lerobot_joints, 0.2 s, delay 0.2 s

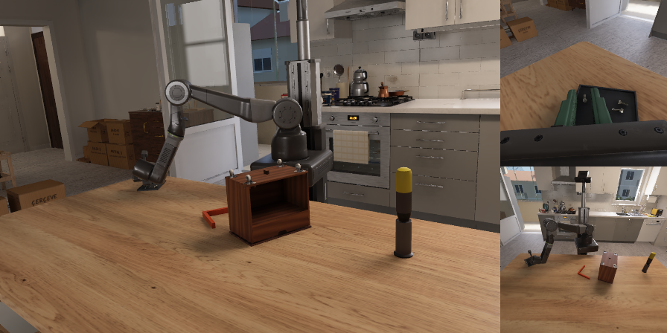R joints 67 82 69 -91 63 -32, 141 -687 30, -72 -57 -40, -62 78 0, 20. Torso joints 495. Base. Camera 1608 633 503, -86 -45 -23, -45 89 -7
{"j1.pos": 66.6, "j2.pos": 81.5, "j3.pos": 68.9, "j4.pos": -90.9, "j5.pos": 62.7, "j6.pos": -32.5, "grip.pos": 18, "t1.pos": 495.0, "forward.pos": 0.0, "left.pos": 0.0, "turn_left.pos": 0.0}

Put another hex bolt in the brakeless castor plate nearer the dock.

{"j1.pos": 67.3, "j2.pos": 82.3, "j3.pos": 68.3, "j4.pos": -91.6, "j5.pos": 62.3, "j6.pos": -32.4, "grip.pos": 10, "t1.pos": 495.0, "forward.pos": 0.0, "left.pos": 0.1, "turn_left.pos": 0.0}
